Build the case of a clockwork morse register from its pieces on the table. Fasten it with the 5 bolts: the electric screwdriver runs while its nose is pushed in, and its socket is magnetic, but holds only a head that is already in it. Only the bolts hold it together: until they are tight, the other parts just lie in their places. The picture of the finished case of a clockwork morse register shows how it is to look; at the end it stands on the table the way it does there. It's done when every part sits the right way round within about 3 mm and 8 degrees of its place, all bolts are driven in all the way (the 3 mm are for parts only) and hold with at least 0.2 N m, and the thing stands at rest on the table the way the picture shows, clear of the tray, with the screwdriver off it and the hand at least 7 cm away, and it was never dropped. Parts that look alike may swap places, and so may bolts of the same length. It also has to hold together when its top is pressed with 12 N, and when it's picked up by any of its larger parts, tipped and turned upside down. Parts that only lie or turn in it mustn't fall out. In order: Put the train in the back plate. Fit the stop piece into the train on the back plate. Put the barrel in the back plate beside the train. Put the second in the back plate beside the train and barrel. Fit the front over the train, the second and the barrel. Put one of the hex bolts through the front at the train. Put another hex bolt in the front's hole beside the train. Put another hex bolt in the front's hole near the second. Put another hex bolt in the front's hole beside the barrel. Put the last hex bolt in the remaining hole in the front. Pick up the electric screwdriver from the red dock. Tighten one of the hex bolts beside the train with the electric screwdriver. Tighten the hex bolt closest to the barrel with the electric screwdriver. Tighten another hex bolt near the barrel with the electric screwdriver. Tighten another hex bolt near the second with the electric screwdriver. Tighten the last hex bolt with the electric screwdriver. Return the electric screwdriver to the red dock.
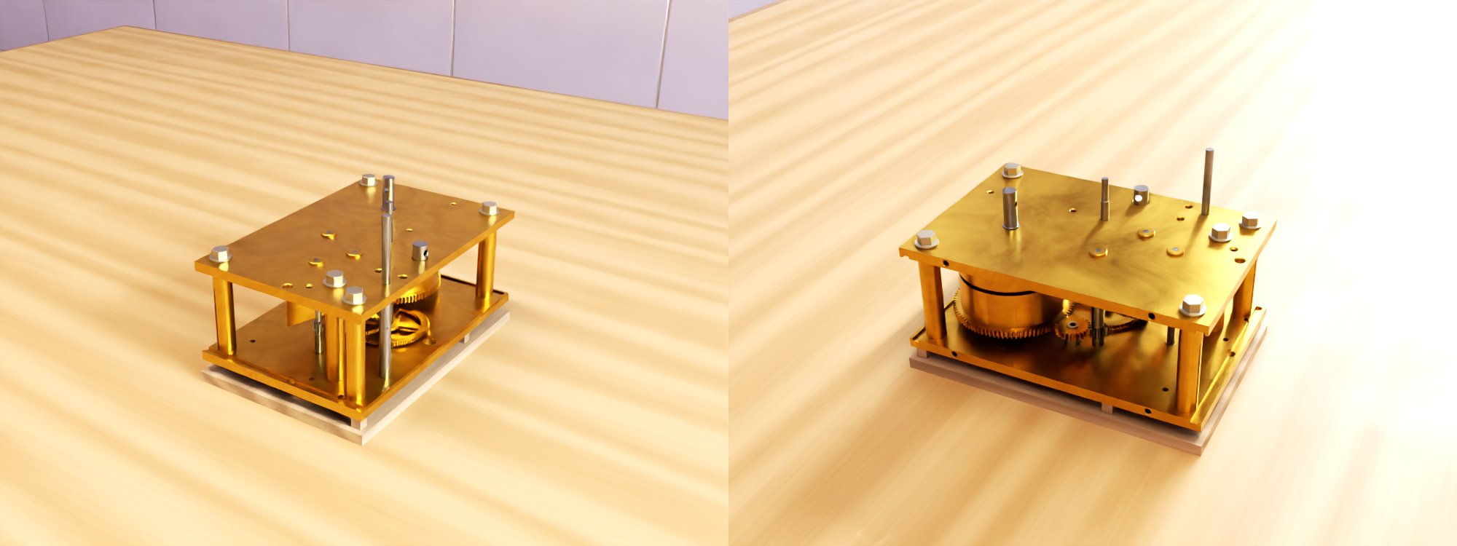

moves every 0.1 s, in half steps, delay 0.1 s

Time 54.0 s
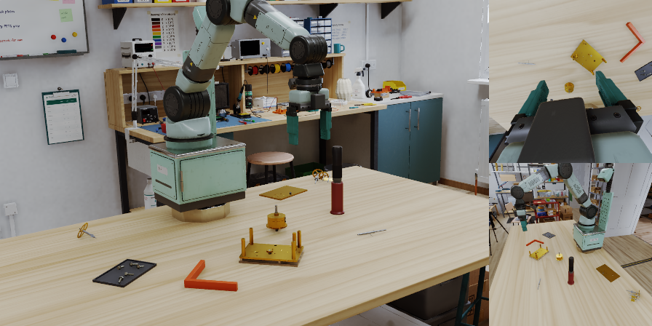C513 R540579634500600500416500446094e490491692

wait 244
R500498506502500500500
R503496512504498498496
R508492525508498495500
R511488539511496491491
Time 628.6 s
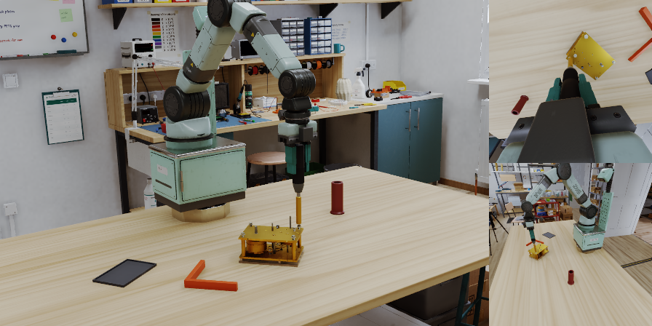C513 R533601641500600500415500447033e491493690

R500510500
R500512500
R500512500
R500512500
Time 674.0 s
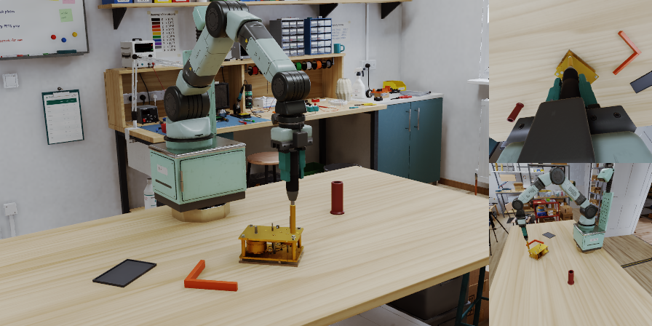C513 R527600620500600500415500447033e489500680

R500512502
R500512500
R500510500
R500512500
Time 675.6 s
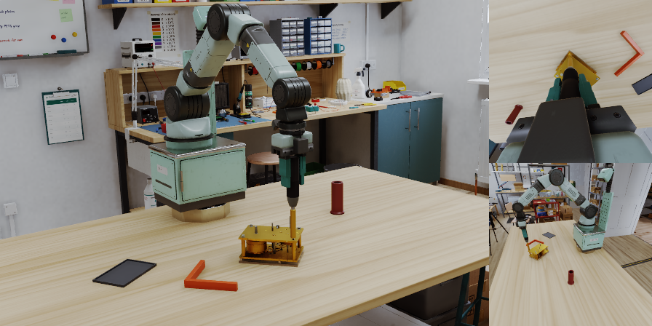C513 R528604620499600500416500447033e490501678

hold
R498510500
hold
R500510500
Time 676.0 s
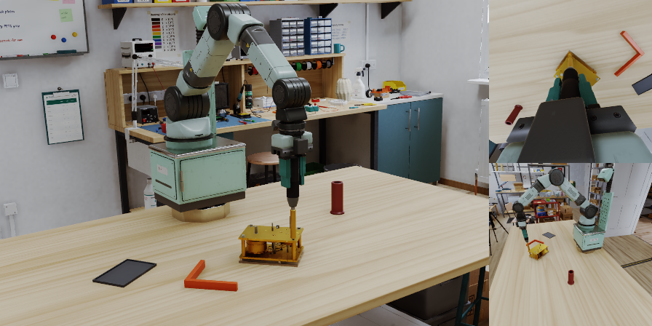C513 R528604621500600500416500446033e490501678

hold
R500510500
hold
R500512500
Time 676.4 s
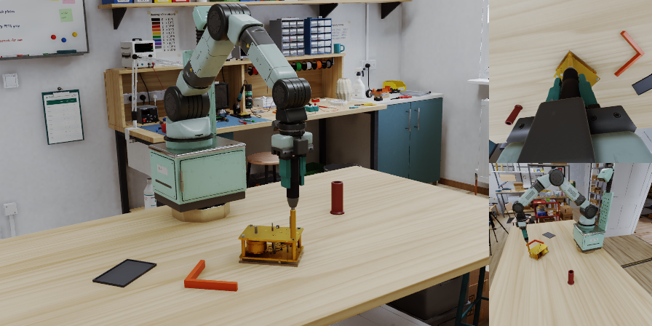C513 R528604620499600500416500447033e490502678

hold
hold
hold
hold
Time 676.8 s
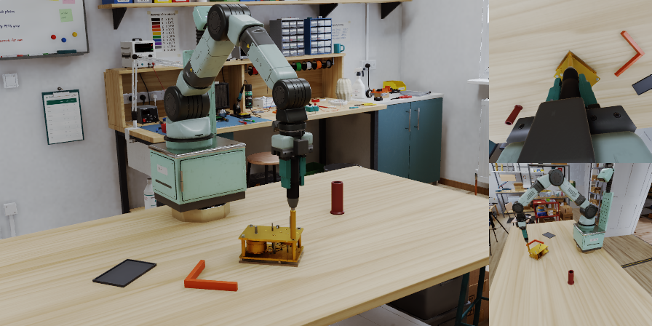C513 R528605620499600500416500447033e491502678

hold
hold
R498510502
hold
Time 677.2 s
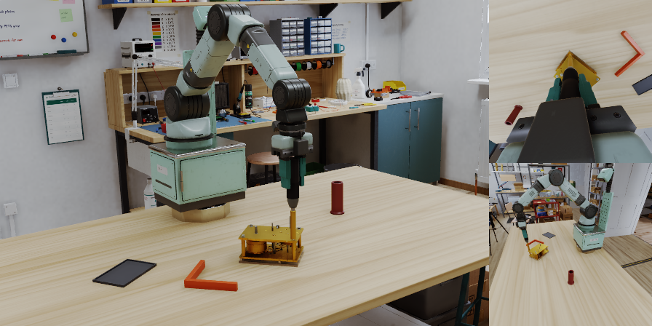C513 R528605620499600500416500447033e491502678

R500512500
hold
hold
hold
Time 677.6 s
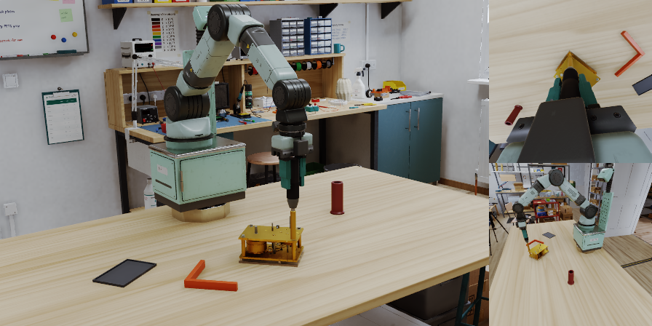C513 R528605620499600500416500447033e491502678

hold
hold
hold
hold
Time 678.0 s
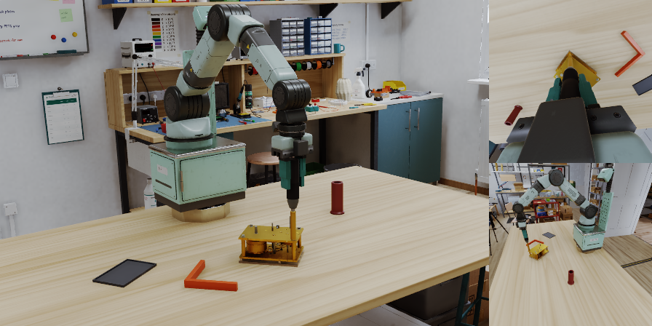C513 R528605620499600500416500447033e491502678

R500510502
hold
R500512500
hold
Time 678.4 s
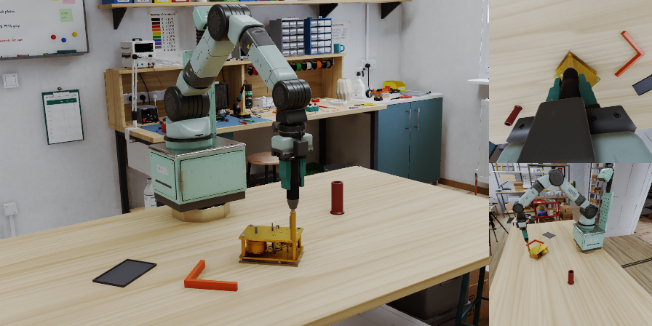C513 R528605621499600500416499446033e491502678

hold
hold
hold
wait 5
R500504500
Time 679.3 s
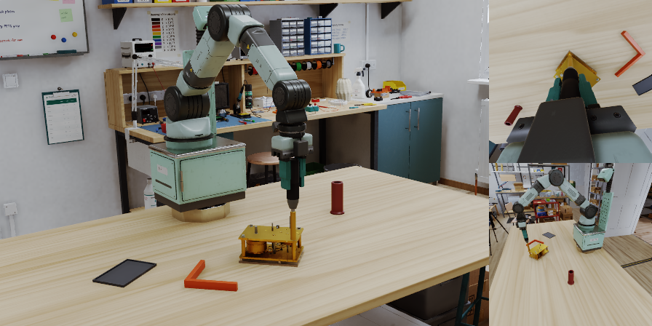C513 R528605620499600500416500446033e491502678

R500496502
R500482502
R500468502
R502462520
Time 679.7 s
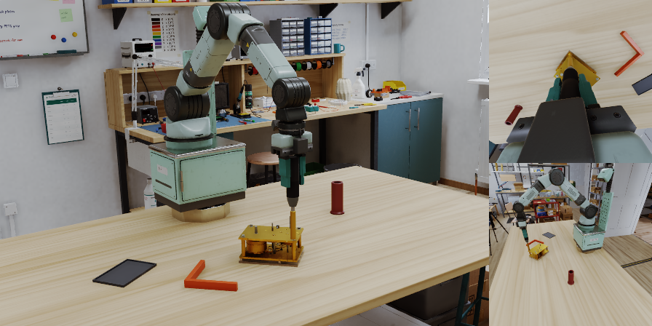C513 R528603621500600500416499447033e490501679

R506472550
R510486567
R508494568
R504502552
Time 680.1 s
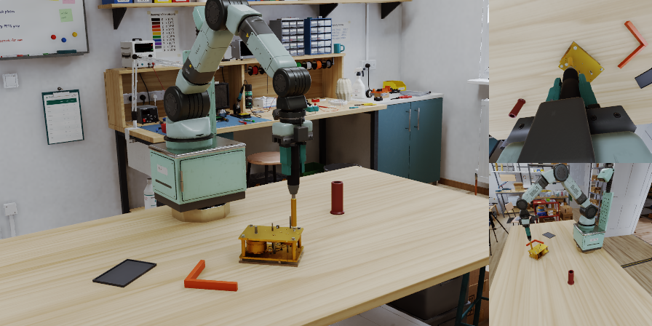C513 R529598631500600500415500447033e489495685

R502508528
R501508512
hold
hold
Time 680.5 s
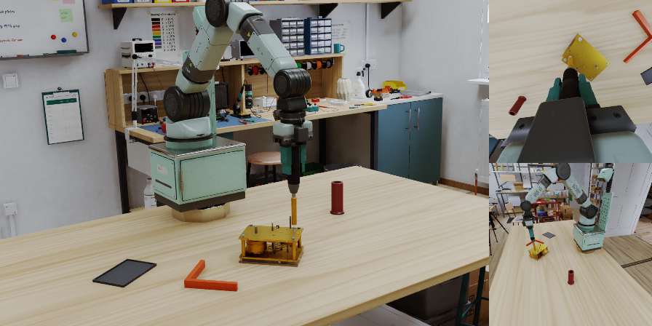C513 R530600637500600500415500447033e489493689

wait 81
R500502500
R500508500
R500512500
R500512500
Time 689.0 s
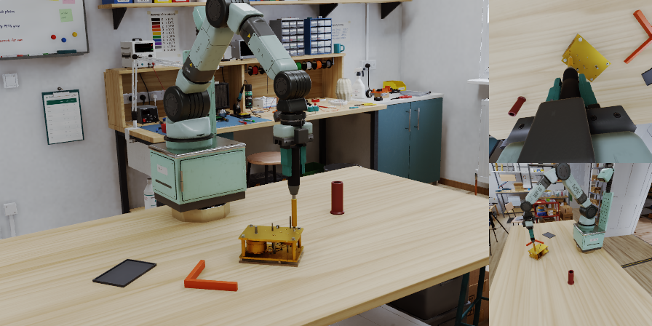C513 R530601637500600500415500447033e490493688

R500512500
R500512500
hold
R498508502
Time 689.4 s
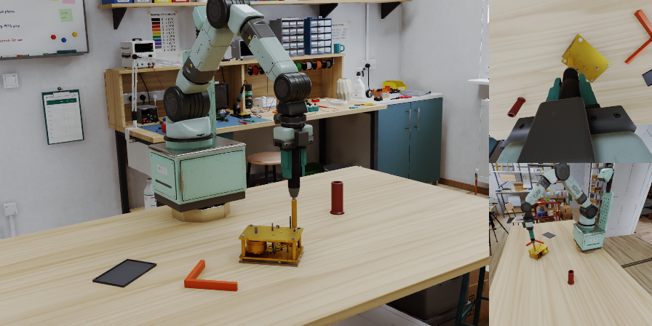C513 R530603637499600500415500447033e490494688

R498510502
hold
R500506500
R500508500
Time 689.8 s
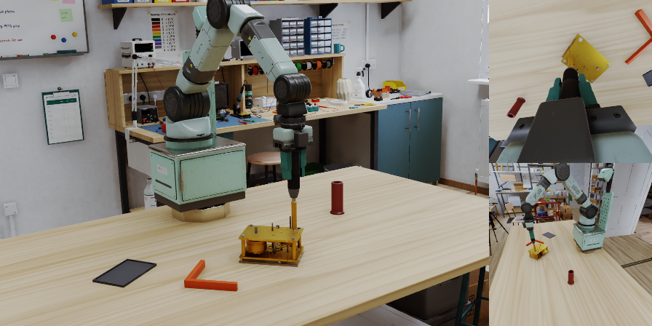C513 R530603637500600500415500447033e490494688

R500510500
hold
R500508500
hold
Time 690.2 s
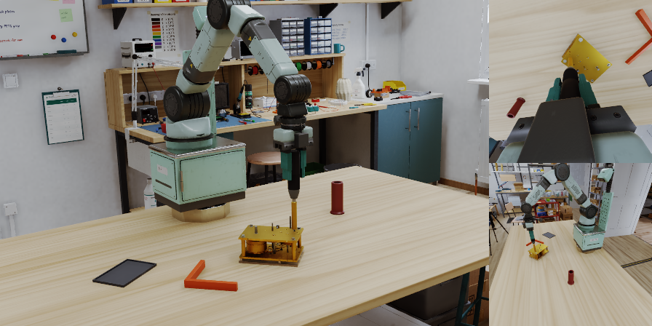C513 R530604637499600500416500447033e490494687

R500510500
hold
hold
hold
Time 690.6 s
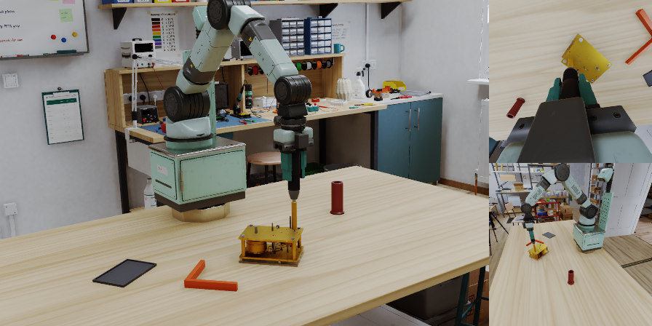C513 R530604637499600500416500447033e491494687

R498510502
hold
hold
R500510500
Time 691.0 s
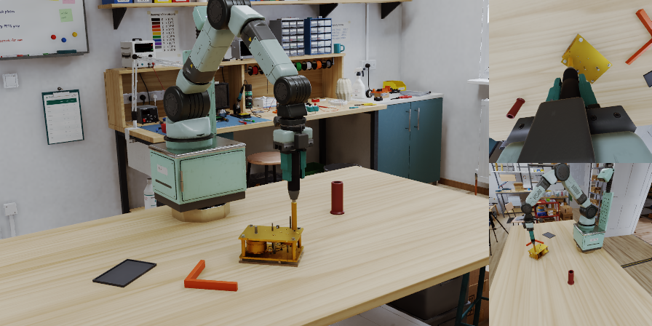C513 R530604637500600500416500447033e491494687

hold
hold
hold
hold
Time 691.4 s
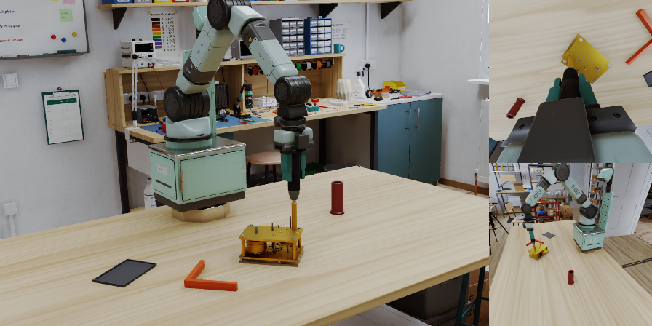C513 R530605637499600500416500447033e491495687

R500510500
hold
hold
hold
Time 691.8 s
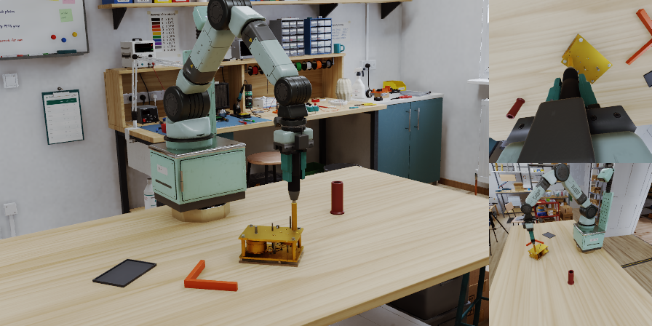C513 R530605637499600500416500447033e491495687

R498510502
hold
hold
R500510500
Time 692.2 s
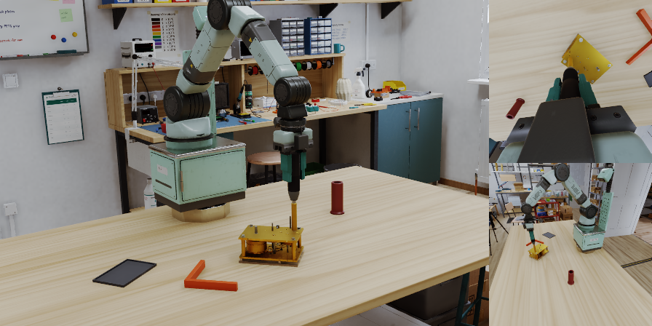C513 R530605637500600500416500447033e491495687

hold
hold
hold
hold
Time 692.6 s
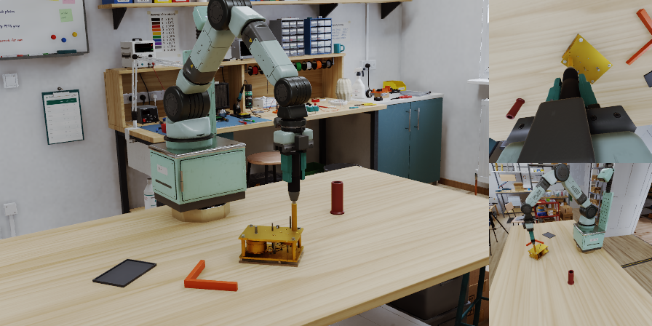C513 R530605637499600500416500447033e491495687

R500510500
hold
hold
hold
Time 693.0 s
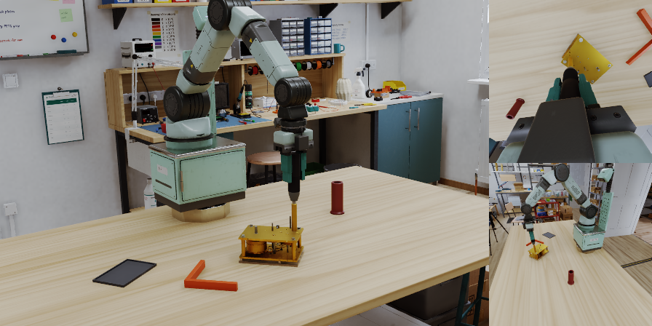C513 R530605637499600500416500446033e491495687

R498510502
hold
R500510500
R500510500
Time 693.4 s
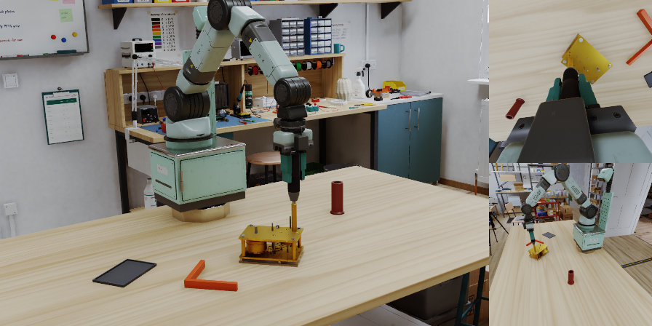C513 R530605637500600500416500446033e491495687

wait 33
R500506500
R500496502
R500482502
R498466502
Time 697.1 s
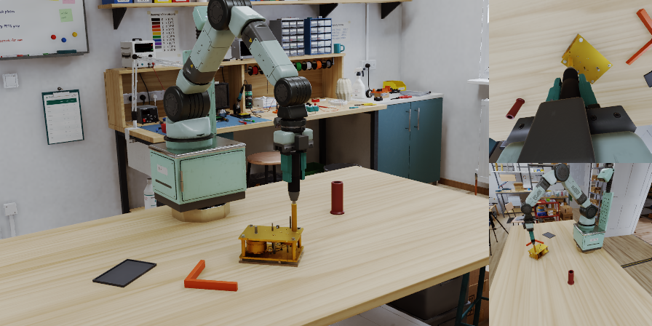C513 R530605637499600500415500447033e491495687

R505448512
R515440531
R529450558
R537474579
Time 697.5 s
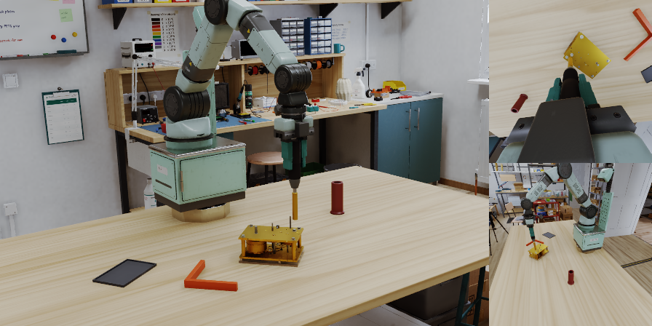C513 R531595640500600500416500447033e488490692

R542490591
R546492594
R544492595
R544492597
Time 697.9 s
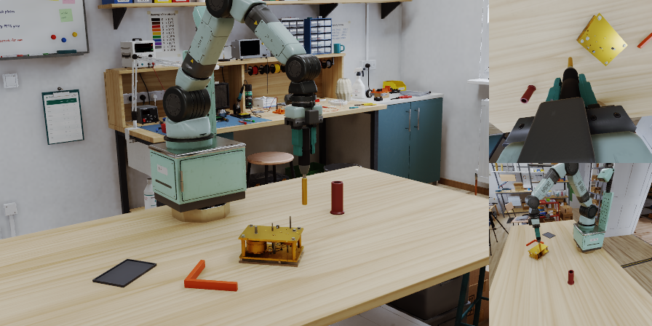C513 R540592659500600500415500447033e490486702

R544492595
R546490596
R544492595
R544492599
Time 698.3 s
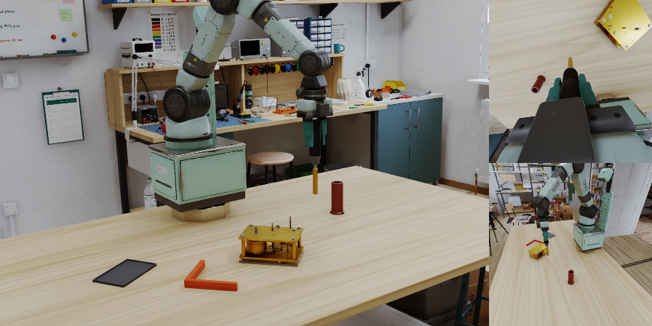C513 R550590679500600500415500447033e492484711

R542492595
R544490599
R544490597
R544490595
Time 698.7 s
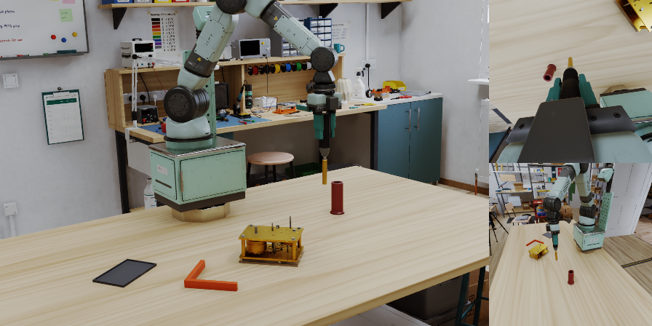C513 R559589701500600500415500447033e495483719

R544492593
R542494591
R532504574
R520522550
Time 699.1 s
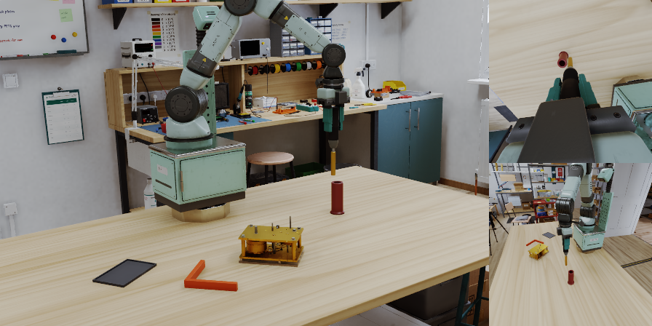C513 R569587721500600500415500447033e500485726

R510536525
R505538508
R502536500
R500532500
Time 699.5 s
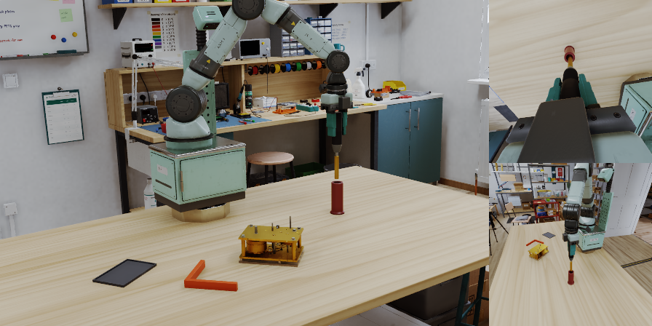C513 R572594728500600500415500447033e505488729

R498536500
R498544500
R500554500
R502556500
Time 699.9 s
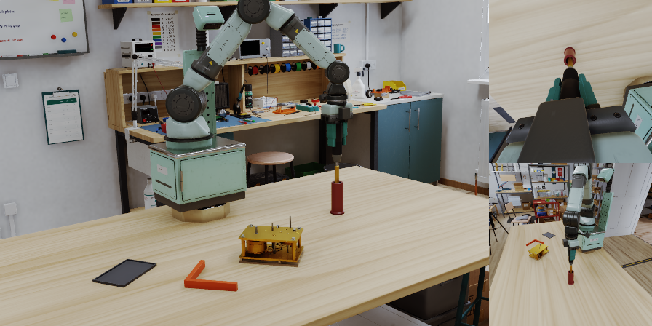C513 R572603728500600500415500447033e509491728

R500558500
R498554500
R498542500
R500528500
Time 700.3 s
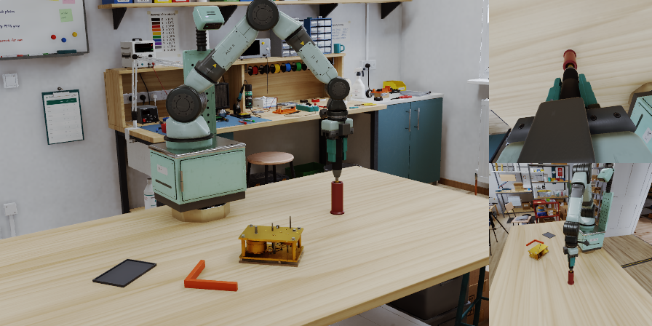C513 R572615728500600500415500447033e516497728

R500516500
R500512500
R500508500
R500502500
